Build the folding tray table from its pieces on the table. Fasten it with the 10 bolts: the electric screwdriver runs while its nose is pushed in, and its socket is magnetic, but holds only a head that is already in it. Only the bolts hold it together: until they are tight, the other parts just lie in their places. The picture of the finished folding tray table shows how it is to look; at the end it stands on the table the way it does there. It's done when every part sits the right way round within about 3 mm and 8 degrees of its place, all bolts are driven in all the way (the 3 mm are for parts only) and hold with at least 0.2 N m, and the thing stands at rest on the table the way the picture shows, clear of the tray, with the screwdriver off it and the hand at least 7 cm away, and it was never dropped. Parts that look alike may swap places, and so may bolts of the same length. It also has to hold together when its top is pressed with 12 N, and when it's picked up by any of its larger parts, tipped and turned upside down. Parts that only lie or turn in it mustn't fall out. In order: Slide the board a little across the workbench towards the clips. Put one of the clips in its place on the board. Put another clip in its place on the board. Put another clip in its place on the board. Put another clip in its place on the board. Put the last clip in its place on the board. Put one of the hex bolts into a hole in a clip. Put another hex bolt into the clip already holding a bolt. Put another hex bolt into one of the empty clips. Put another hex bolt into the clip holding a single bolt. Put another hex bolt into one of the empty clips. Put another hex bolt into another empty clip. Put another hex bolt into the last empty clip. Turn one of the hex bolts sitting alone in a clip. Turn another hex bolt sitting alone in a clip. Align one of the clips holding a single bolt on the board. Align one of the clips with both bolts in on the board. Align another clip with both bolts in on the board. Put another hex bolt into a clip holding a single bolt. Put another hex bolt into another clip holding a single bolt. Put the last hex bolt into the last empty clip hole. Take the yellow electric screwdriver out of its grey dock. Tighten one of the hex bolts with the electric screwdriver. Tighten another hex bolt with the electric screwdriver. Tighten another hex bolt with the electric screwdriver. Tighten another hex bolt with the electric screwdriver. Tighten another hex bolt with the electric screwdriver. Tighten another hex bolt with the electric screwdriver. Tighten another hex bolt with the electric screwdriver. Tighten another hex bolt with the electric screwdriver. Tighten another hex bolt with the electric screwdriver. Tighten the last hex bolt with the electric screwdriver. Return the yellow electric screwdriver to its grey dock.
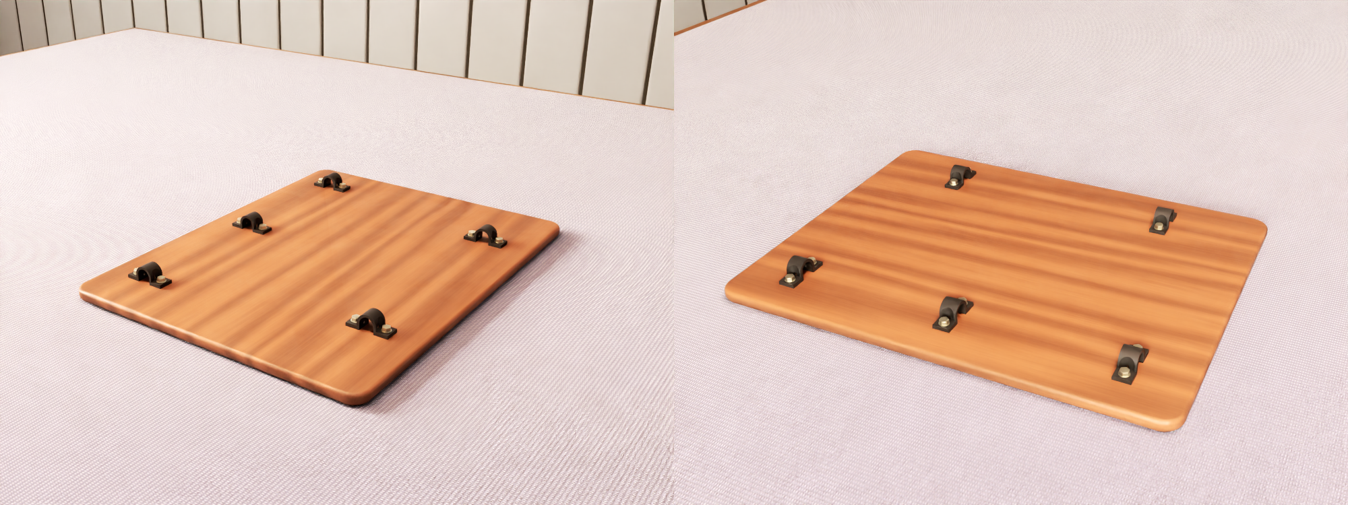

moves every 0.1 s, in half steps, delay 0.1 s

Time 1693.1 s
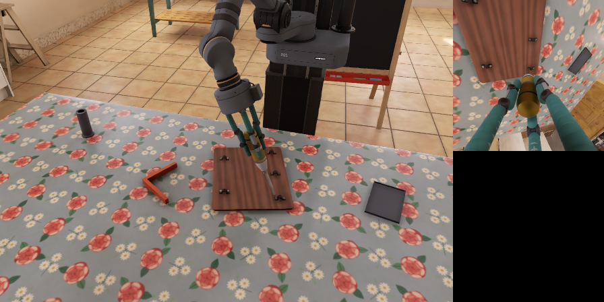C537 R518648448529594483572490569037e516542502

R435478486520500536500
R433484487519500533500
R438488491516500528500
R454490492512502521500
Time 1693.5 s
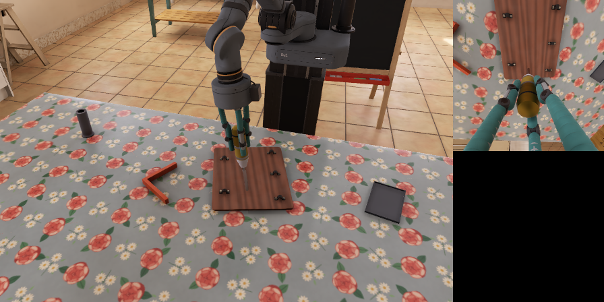C537 R506645445508600496573497569036e521545496

R470492495506502514500
R486494498
R497496501501500503500
hold
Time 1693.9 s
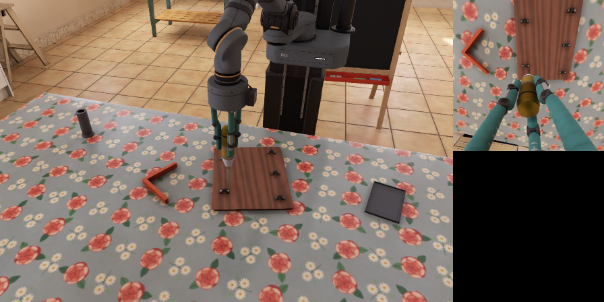C537 R500644444500600500574500568036e521547494

hold
R500498500
hold
hold
hold
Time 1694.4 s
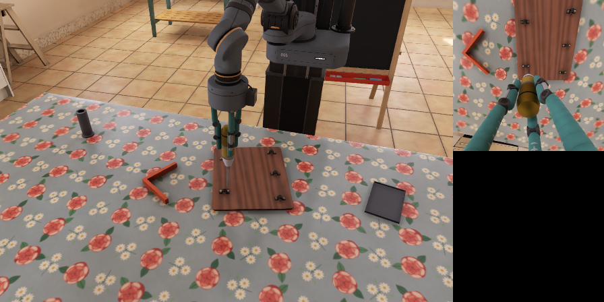C537 R500644444499600501574500568036e522547494

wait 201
R499500502
R500514508498498499500
R499526516496498499500
R497522516e488500511
R499508510
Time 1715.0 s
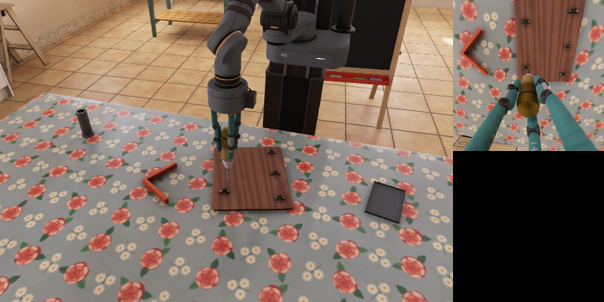C537 R500649447500600499573501568036e520547496

hold
hold
hold
hold
